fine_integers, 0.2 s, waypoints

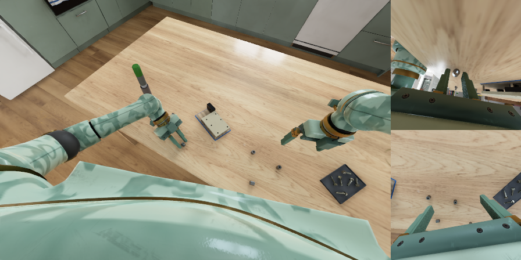R 373 -320 141, 0 0 -100, 0 -100 0, 110. L 345 117 19, -34 -62 -71, 88 -48 0, 28. Base. Camera 126 12 601, 45 9 -89, 19 -98 0
37273,-32033,14096,31406,13,2,11000,34528,11703,1897,22306,13174,-9218,2780,0,0,0

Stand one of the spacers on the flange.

37266,-32029,14100,31407,14,3,11000,34462,11678,1558,22315,13286,-9185,0,2,7,0
